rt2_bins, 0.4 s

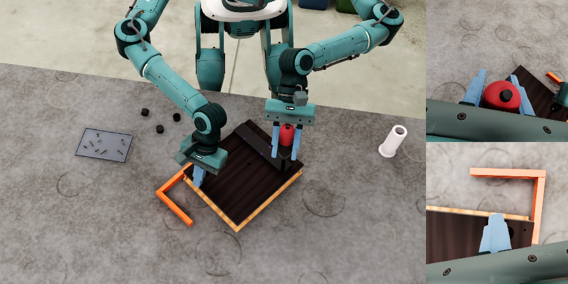R 629 -223 825, 26 -18 -95, -57 -82 0, 0. L 656 -22 977, 73 -17 -66, -30 -95 -8, 34. Base. Camera 1154 -239 1830, -54 6 -84, 10 100 0

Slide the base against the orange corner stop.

0 128 128 128 128 128 128 254 128 128 128 128 128 128 232 128 128 128
